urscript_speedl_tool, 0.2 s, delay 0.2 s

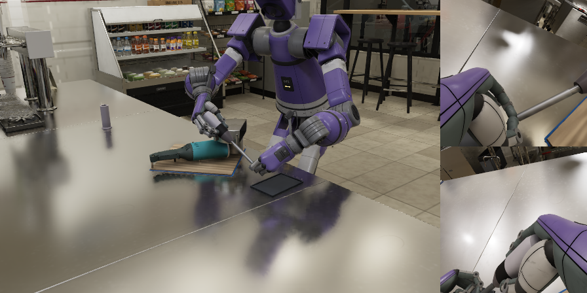R -13 396 1244, 67 62 -41, -68 28 -68, 29, tips 14 22 124, 23 66 125, 6 67 126, -10 43 55. L 92 505 1192, -55 60 59, 60 -20 77, 0, tips 17 -39 107, 19 -51 108, 7 -45 63, -10 -43 56. Base. Camera 572, -1 34 94, 100 2 0

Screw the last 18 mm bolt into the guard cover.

speedl(in_tool([0.002, 0.003, -0.004, 0.00, 0.00, 0.00]), a=5) # right
rq_move(217) # right
set_thumb([0.000, 0.000, 0.000]) # right
set_index([0.000, 0.000, 0.000]) # right
set_middle([0.000, 0.000, 0.000]) # right
set_ring([0.000, 0.000, 0.000]) # right
speedl(in_tool([0.000, 0.000, 0.000, 0.00, 0.00, 0.00]), a=5) # left
rq_move(253) # left
set_thumb([-0.005, 0.005, 0.000]) # left
set_index([-0.005, -0.010, 0.005]) # left
set_middle([0.004, -0.001, 0.015]) # left
set_ring([0.000, 0.000, 0.010]) # left
set_base([0.000, 0.000, 0.00])
